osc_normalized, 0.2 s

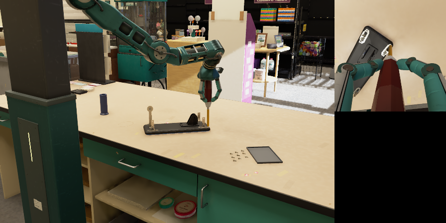R 590 -214 157, 1 -1 -100, -62 -78 0, 24, tips 0 -22 151, 18 11 151, -16 9 151. Base. Camera -717 -969 543, 76 58 -28, 60 -80 -1

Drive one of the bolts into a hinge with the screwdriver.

[-0.006, -0.009, 0.000, 0.000, 0.000, 0.000, 0.88, 0.000, 0.000, 0.000, 0.000, 0.000, 0.000, 0.000, 0.000, 0.000, 0.000, 0.000, 0.000]
